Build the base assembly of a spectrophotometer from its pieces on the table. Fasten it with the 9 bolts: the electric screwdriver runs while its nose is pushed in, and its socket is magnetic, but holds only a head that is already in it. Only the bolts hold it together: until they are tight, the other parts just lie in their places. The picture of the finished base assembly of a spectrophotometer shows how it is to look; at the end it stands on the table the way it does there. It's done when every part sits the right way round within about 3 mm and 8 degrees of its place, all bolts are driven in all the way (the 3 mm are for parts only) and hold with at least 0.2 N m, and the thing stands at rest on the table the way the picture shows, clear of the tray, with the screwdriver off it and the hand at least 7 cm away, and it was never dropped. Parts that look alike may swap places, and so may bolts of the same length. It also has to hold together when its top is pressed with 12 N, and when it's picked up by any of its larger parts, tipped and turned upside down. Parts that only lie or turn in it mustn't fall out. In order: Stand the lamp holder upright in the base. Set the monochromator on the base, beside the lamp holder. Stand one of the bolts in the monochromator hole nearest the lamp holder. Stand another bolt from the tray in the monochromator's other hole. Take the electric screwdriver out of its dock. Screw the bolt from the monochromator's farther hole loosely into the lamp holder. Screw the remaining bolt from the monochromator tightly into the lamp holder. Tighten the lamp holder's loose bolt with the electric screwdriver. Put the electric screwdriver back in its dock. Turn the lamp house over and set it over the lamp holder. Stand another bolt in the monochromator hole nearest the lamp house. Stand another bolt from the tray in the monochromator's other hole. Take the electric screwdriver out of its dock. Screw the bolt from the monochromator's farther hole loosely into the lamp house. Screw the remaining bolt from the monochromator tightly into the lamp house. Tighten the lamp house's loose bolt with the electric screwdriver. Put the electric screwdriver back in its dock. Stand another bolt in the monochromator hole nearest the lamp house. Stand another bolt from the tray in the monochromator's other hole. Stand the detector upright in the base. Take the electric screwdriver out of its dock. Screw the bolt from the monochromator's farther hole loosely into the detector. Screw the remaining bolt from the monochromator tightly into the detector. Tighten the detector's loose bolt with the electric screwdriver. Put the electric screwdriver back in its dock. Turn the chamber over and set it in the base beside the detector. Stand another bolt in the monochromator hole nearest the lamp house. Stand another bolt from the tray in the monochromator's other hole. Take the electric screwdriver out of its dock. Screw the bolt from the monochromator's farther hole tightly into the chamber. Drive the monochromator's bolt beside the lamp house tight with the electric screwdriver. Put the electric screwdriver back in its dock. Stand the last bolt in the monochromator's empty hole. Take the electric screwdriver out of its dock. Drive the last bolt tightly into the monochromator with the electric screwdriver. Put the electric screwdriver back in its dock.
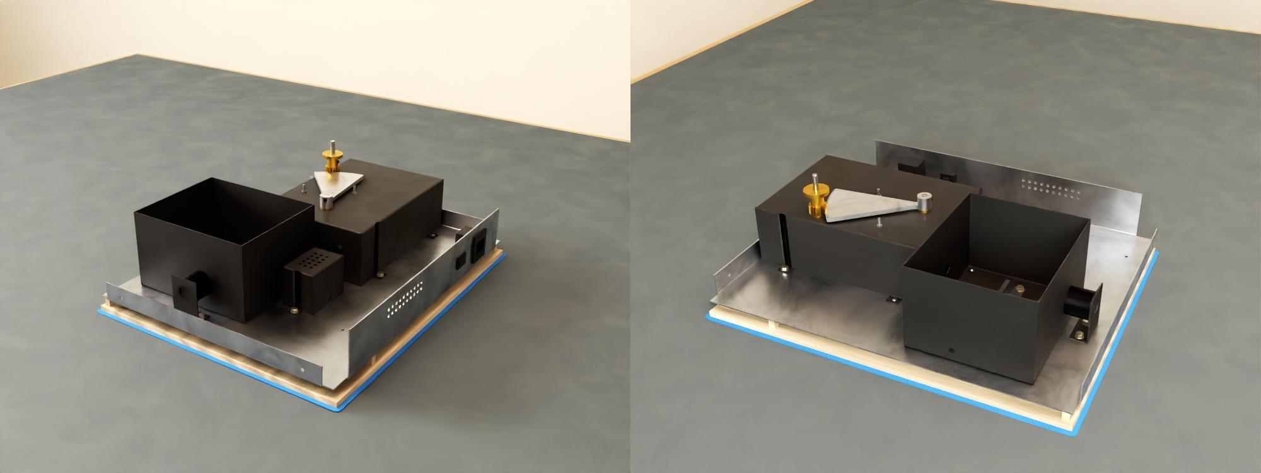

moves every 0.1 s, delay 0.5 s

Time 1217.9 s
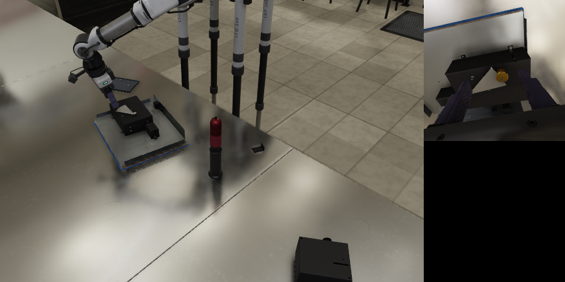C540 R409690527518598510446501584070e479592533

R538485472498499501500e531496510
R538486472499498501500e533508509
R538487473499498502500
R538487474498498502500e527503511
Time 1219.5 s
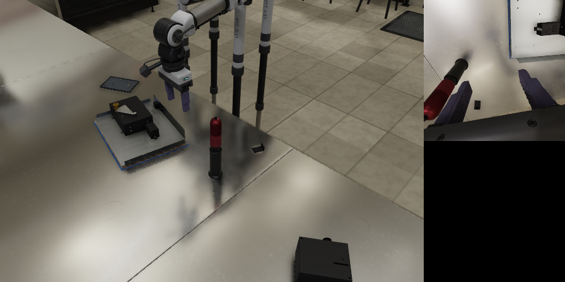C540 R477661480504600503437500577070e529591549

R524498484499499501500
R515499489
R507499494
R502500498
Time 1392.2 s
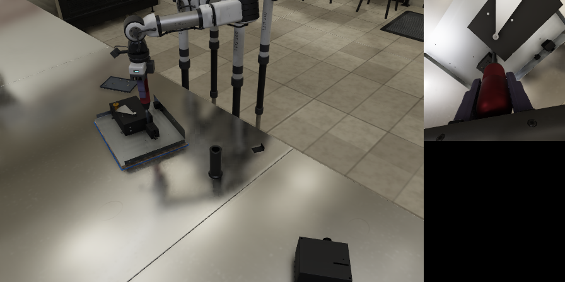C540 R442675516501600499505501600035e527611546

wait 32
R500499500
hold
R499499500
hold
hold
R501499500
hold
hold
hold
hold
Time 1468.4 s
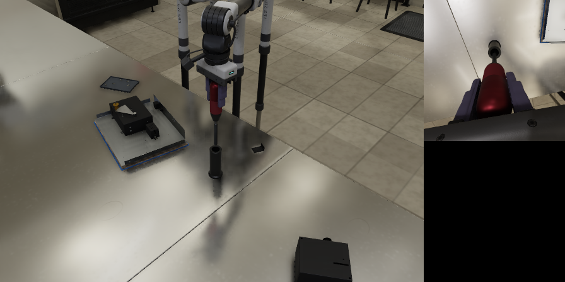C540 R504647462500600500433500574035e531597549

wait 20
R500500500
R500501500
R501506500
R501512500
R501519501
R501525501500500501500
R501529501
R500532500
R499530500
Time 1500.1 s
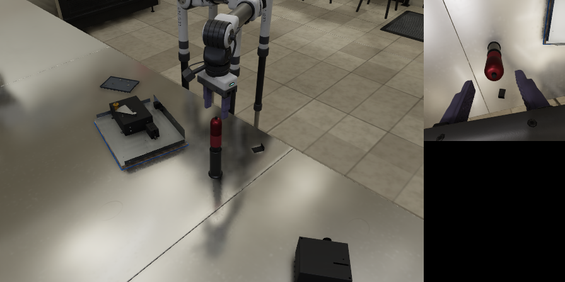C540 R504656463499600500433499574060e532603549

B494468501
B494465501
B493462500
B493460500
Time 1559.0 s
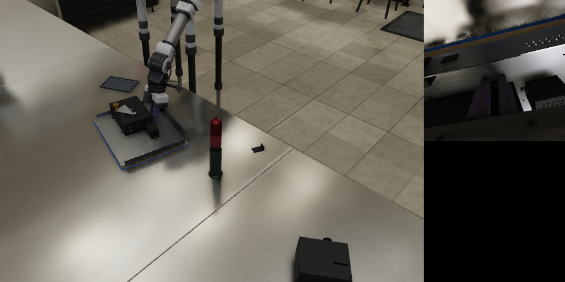C540 R444714528483597485553496415012e483608608

hold
hold
hold
hold
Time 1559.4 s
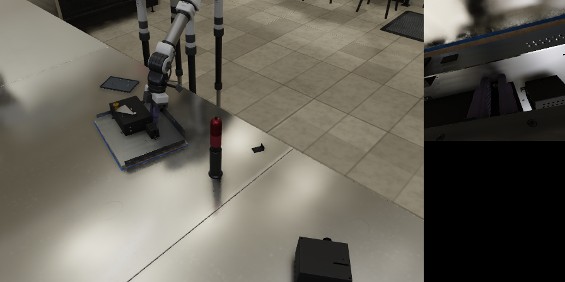C540 R444714528483597485553496415012e483608608

hold
R500497500
R500493500
R500491500e500490500
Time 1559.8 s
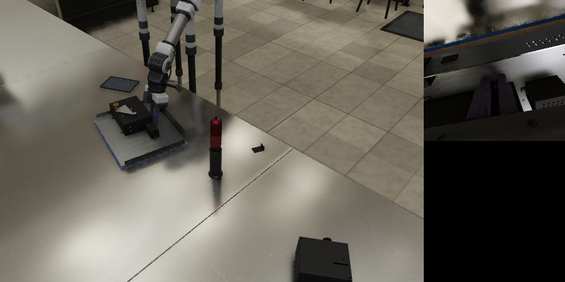C540 R444714528483597485553496415012e483608608

R500494500
hold
hold
hold
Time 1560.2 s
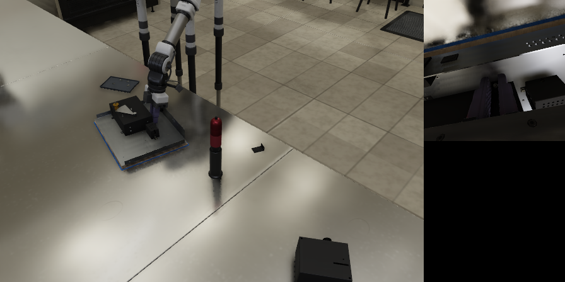C540 R444713528483597485552496415012e483608609

hold
hold
hold
hold
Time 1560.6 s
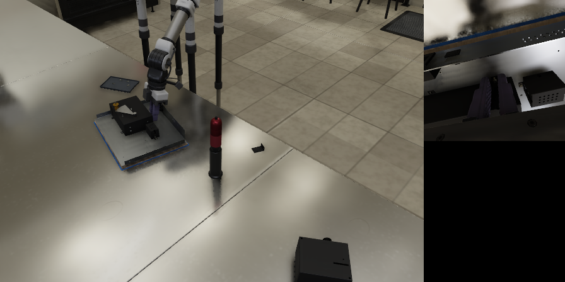C540 R444711529483597485553496415012e483606608

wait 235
R500498500
R501494501
R502488502
R504480503
R504473502
R502469500
R500473500
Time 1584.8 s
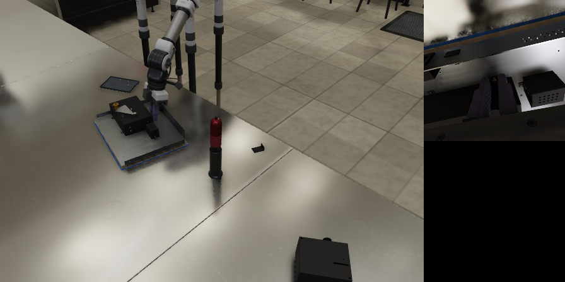C540 R444711528483597485552496415012e483605609

R500480500
R500489501
hold
hold
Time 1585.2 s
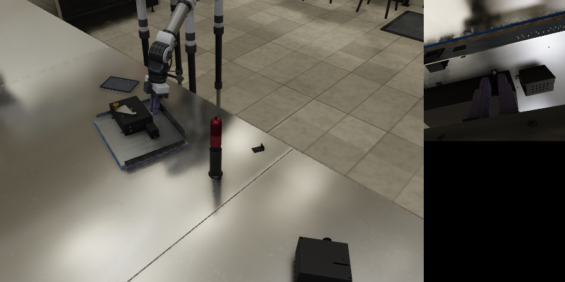C540 R446702529483597484553496415012e485600611

hold
hold
hold
hold
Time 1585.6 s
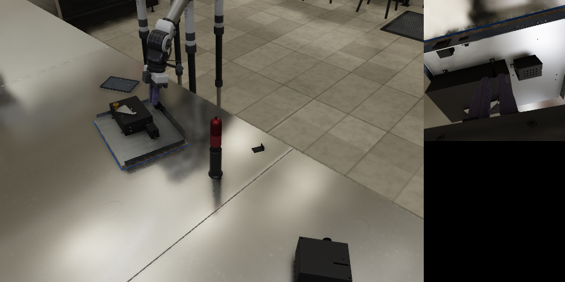C540 R446693530483597484553496415012e485594613

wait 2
B495504500
B484513500
R501499500 B473523500
B466529499
B466529499
B472523499
B483513500
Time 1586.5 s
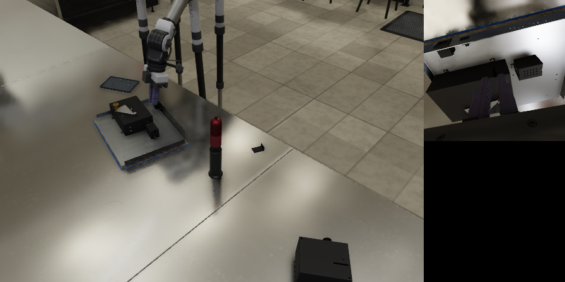C540 R446693530483597485552496415012e486594614

hold
hold
hold
hold
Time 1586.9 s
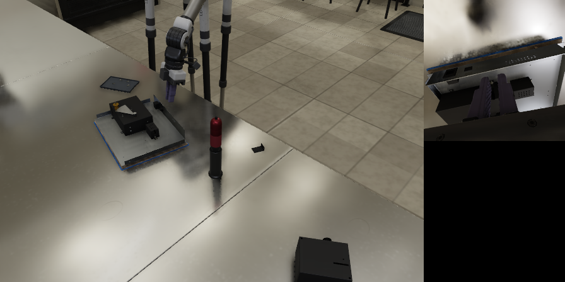C540 R461693534482597485552496415012e502594618

hold
hold
hold
hold
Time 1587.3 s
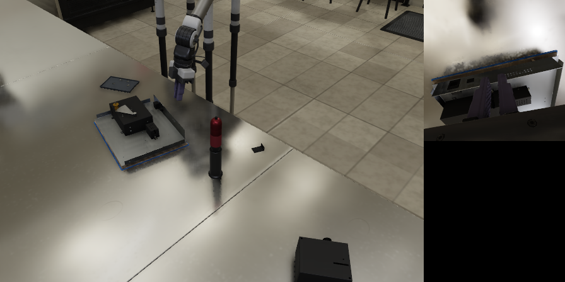C540 R468693536482597485552496415012e507594620

hold
hold
hold
hold
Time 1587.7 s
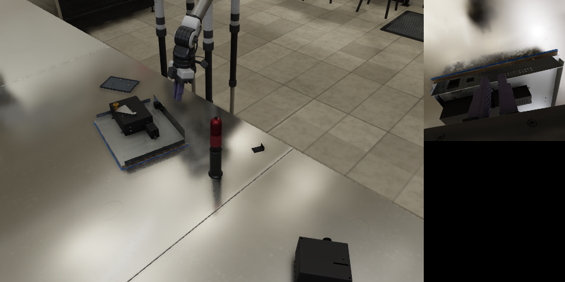C540 R468693536483597485552496415012e507594620

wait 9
R499500501500501500500
R498500504500504500500
R495500507499509500520
R491501513498517500500
R487501518497524499500
R484501522497528499500
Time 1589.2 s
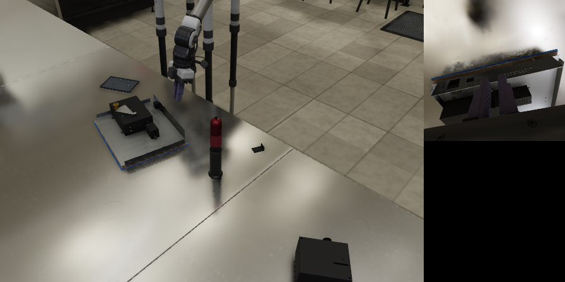C540 R468693536483597485552496415012e507594620

R482500523496531499500
R483501523496532498500
R483502522495532498500
R483503523495531498500
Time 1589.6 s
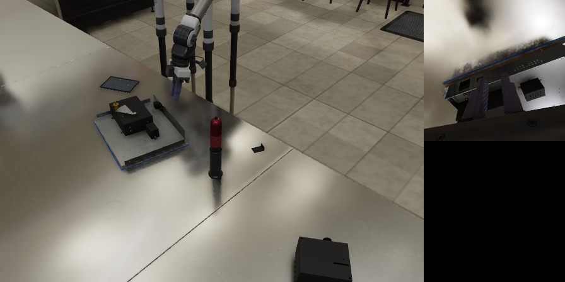C540 R465693540480597486539494408020e509594622

R483504523495531498500
R483505522495531498500
R484505522494531498500
R484505523494531498500e504505503
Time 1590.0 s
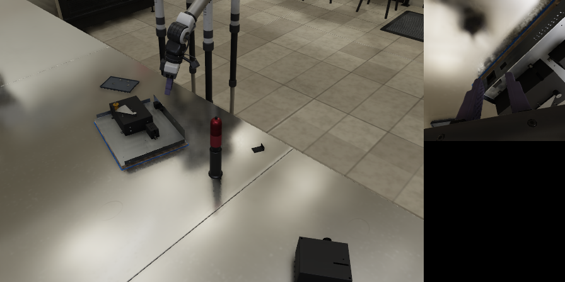C540 R458694549477597490494488401032e512595625

R484505523494531499500
R484505523493531500500
R483506523493531500500
R482507522492531501500
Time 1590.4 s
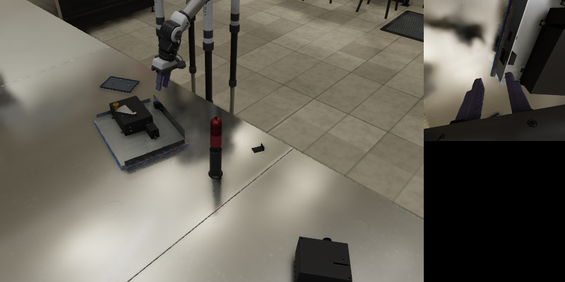C540 R450695559477597493449482416032e513596626

R482507522492531503500
R482508523491531504500
R481508523490530505500
R480507523489530507500
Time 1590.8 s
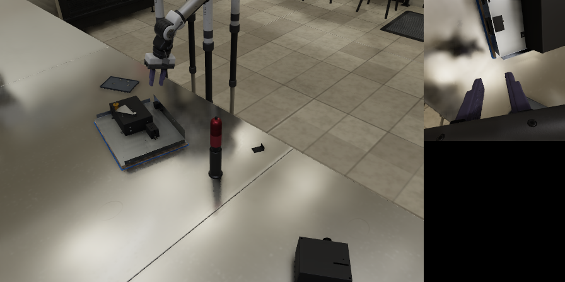C540 R442698570475597494413475456032e515598628

R480507522488530508500
R481506521486528509500
R481505520485527511500
R481504520485526512500
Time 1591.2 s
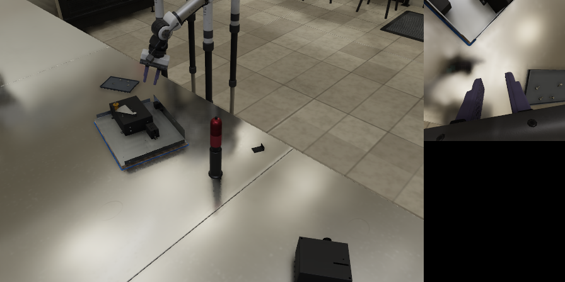C540 R434701580469595494405469504032e517602629

R481504521484525513500
R482504521482524515500
R482504519481522516500
R482505519480520516500
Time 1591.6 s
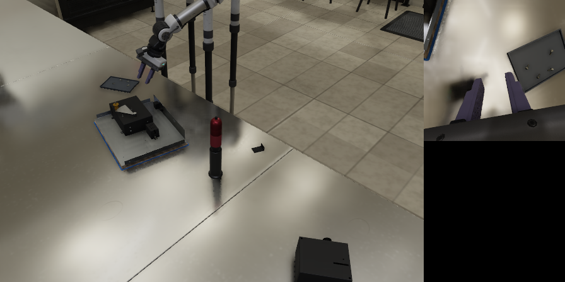C540 R425704589455589492421464550032e521609633

R482507519479518516500
R483510517480516516500e502563545
R486511515482514515500
R490508510487510511500e493542532
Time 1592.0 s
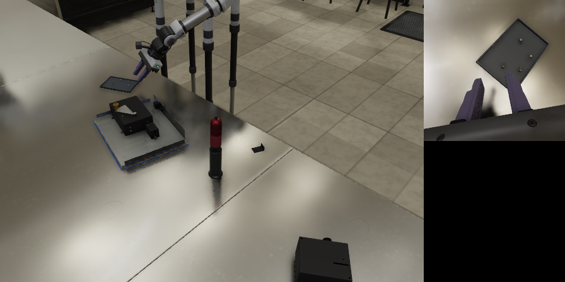C540 R417706598435575491454469583032e526620641

R495504505493505505500
hold
hold
hold
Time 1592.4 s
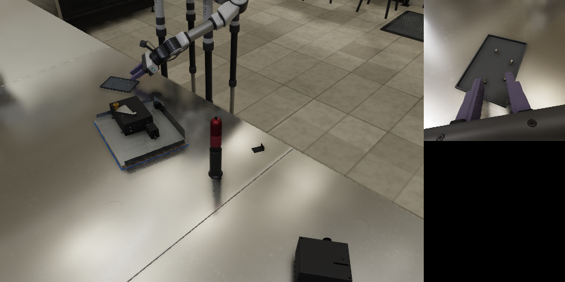C540 R410709605419557490479487597032e529643657

hold
hold
hold
hold
